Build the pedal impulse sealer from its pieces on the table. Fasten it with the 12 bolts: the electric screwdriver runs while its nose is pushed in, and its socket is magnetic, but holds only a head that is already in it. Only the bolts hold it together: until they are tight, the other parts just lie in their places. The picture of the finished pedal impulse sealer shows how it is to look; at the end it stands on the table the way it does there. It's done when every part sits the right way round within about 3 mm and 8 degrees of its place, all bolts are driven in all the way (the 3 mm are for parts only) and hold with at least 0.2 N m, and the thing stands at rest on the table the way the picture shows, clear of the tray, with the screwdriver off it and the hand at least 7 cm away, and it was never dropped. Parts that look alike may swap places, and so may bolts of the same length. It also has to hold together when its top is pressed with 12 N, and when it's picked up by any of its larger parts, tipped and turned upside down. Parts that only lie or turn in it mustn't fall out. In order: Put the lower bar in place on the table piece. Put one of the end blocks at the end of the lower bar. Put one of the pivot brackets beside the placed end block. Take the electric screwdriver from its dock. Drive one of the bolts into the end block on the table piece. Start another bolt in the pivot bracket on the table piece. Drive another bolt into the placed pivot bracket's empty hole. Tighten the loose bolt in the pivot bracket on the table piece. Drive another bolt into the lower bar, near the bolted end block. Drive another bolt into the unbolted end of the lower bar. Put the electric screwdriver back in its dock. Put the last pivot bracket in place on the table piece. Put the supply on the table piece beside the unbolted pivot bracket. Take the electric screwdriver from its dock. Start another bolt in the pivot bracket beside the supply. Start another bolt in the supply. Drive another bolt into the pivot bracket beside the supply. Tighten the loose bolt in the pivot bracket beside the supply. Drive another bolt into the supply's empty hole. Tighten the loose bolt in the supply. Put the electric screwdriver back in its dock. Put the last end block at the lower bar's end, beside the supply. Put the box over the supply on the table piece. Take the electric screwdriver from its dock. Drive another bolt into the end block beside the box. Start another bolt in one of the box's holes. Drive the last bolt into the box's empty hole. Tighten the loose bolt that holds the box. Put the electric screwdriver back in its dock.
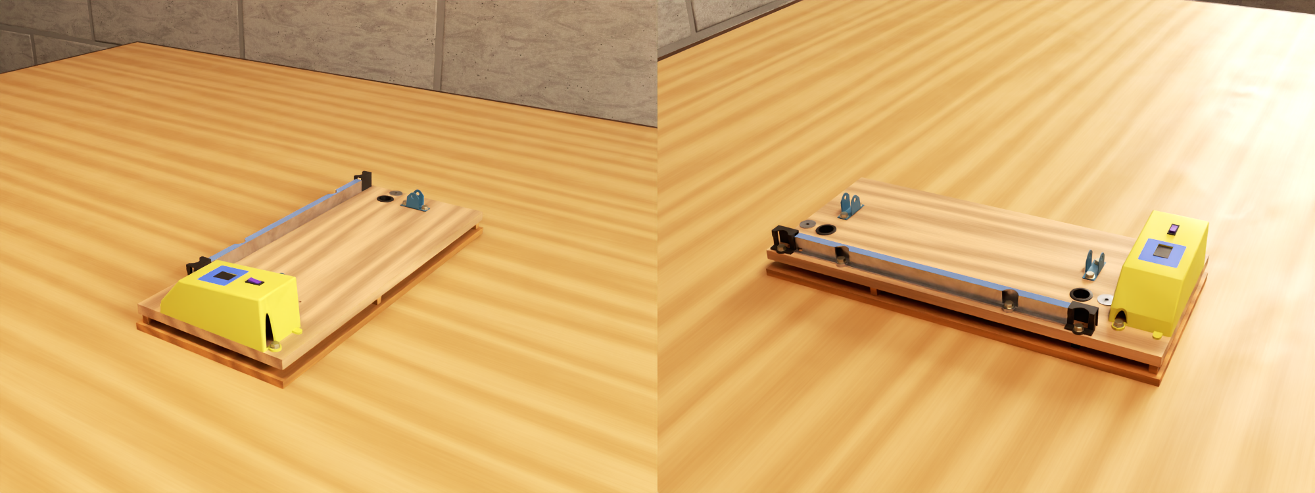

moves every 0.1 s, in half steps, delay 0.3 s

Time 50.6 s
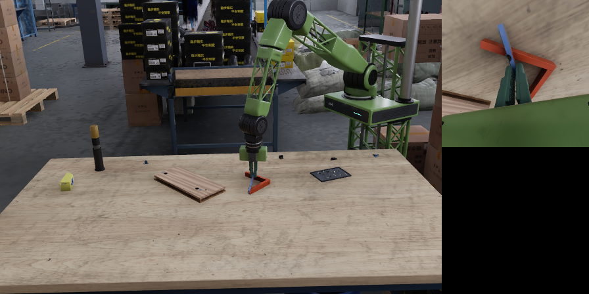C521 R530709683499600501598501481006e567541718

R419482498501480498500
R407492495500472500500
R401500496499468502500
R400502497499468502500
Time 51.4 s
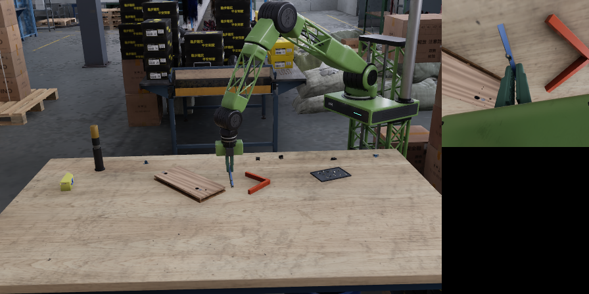C521 R497702682499600501599500514006e555549726

R399500499500468500500
R402502498499466502500
R403502497499466502500
R403502500499468502500
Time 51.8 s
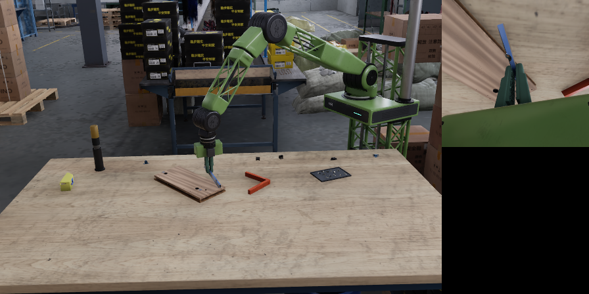C521 R478702682500600501594500535006e545560730

R406504499499472502500
R413504496499474502500
R427510496499480502500
R443516498499488502500
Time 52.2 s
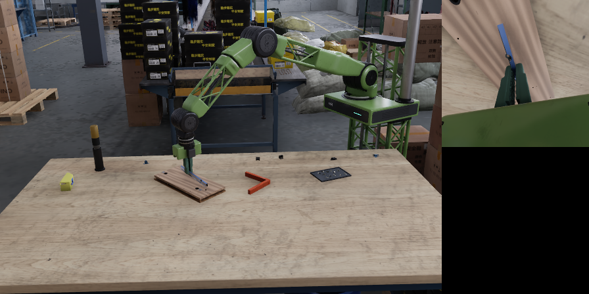C521 R457703682500600501582500557006e536576732

R463520497501494503500
R482524498
R494518498500500500500
hold
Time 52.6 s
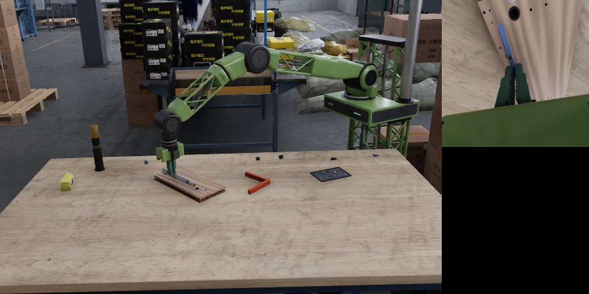C521 R441706681499600501574500567006e531591733

hold
hold
hold
hold
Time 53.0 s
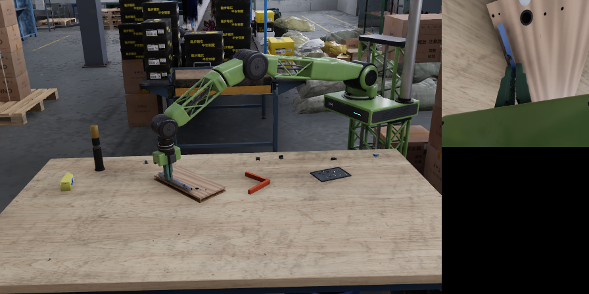C521 R440708681499600501574500568006e530594733

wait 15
R499502502
R496504502503502499500
R497504501
hold
R500502500
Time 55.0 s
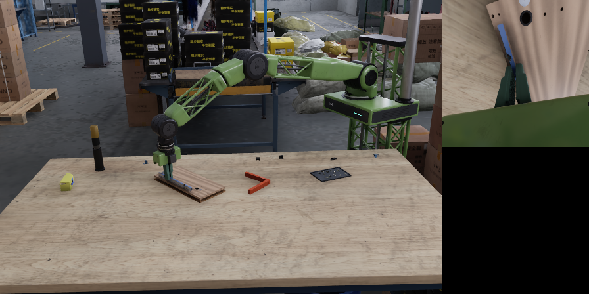C521 R440708681499600501574500567006e530595733

R502504501
R500504500
R500502500
R500504500
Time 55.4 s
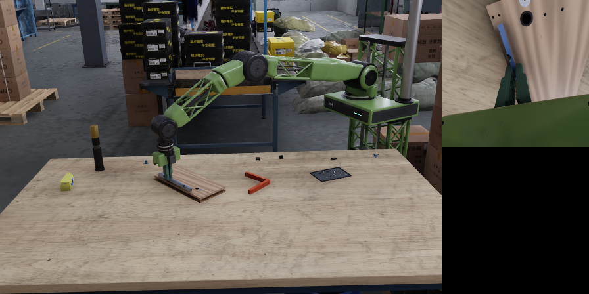C521 R440709681499600502574499567006e530596733

R500504500
hold
R500506500
R500508500
R500500500
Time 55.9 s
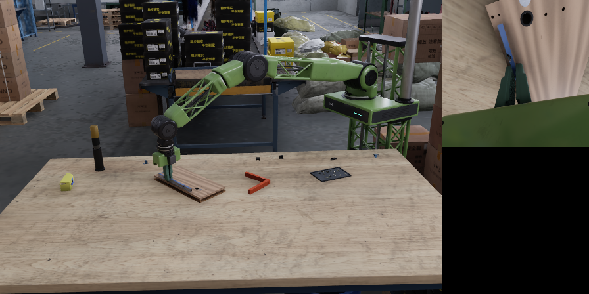C521 R440709681499600501574500567006e530596733

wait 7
R500502500
R500504500
hold
hold
hold
R501504498
hold
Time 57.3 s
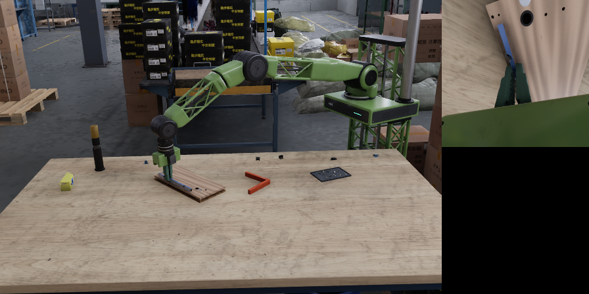C521 R440709681499600502574499567006e530596733

hold
R502506501
hold
R501506503
hold
R500506500
R500504500500502500500
hold
R501504498
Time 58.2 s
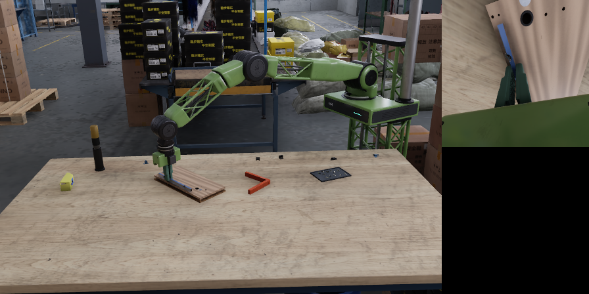C521 R440709681499600501574500567006e530596733

hold
R500504500500500500500
hold
R502506501500498500500
R500506500
hold
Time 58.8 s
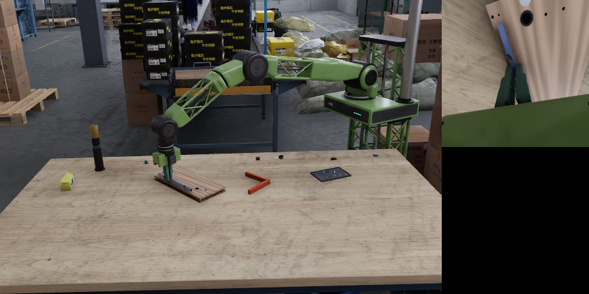C521 R440709681499600501574500567006e530596733

R500506500501500498500
hold
hold
R500506500500502500500
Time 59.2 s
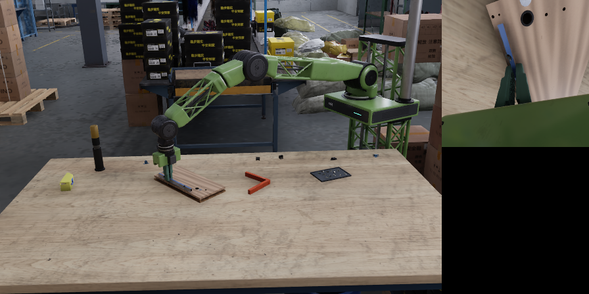C521 R440709681499600501574500567006e530596733

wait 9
R500504500
R500502500500500500500
R500500500
hold
hold
hold
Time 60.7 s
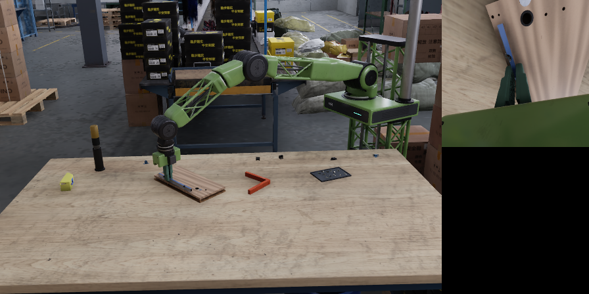C521 R440709681499600501574500567006e530596733

hold
R500500500500500500514
hold
hold
R500500500500500500489
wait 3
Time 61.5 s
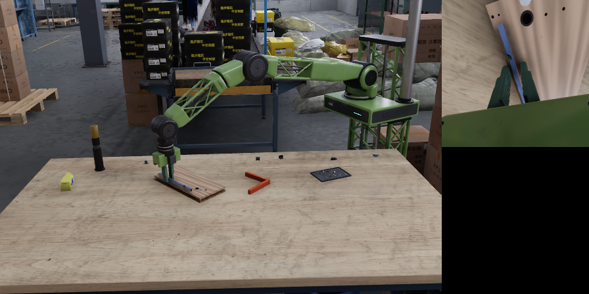C521 R440709681499600501574500567020e530596733

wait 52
R500498500500500500505
R500496500
R502490501
R502484501
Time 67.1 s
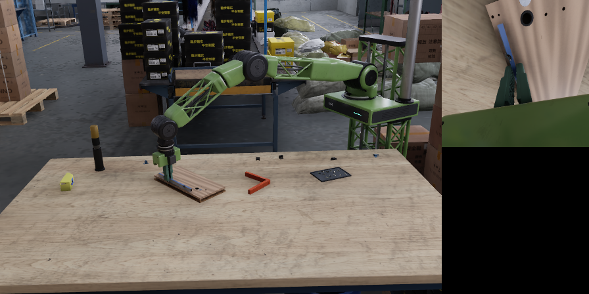C521 R440709681499600501574500567012e530596733

R503478499
R506474502
R521470505498506499500
R542474509497516498500
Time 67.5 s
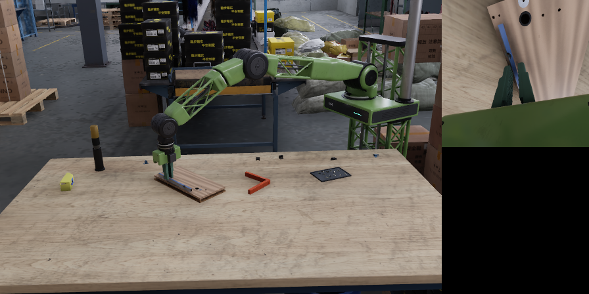C521 R440706681499600501574500567012e530593733

R560480512494524498518
R566484513492530497500
R567486512492532497500
R567490512493534495500
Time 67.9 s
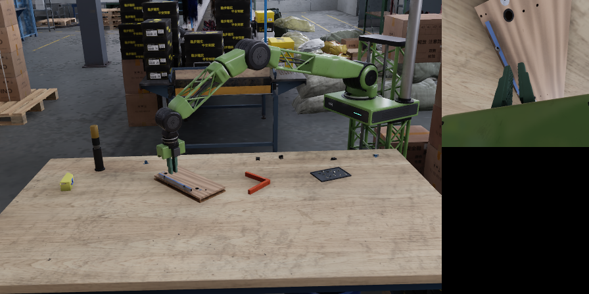C521 R449701683500600499581501559014e534578735

R568492510492534494500
R566492513491532496500
R563494514492532497500
R561492513493530495500
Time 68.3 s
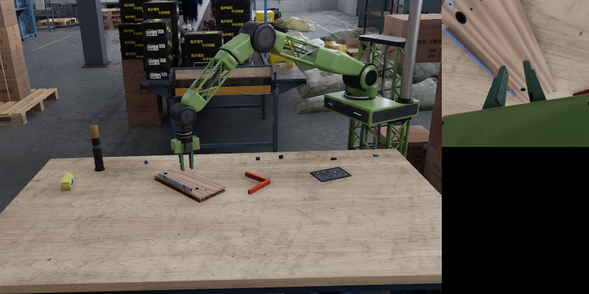C521 R464698685501600492593502536030e540562737

R556494509493526495500
R549494509495522497500
R542494507497516498500
R534496506497510498500
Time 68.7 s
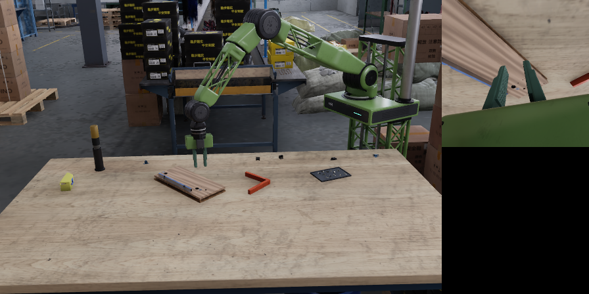C521 R478696688500599486599502512030e545550739

R523496506498506499500
R509498504
hold
hold
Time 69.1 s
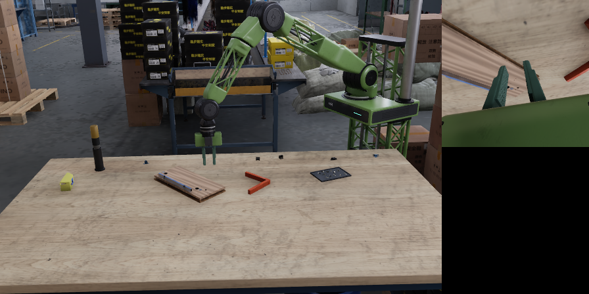C521 R484695689500599484600501504030e548545740

R500500500
hold
B496502498
B487506494
B476511490
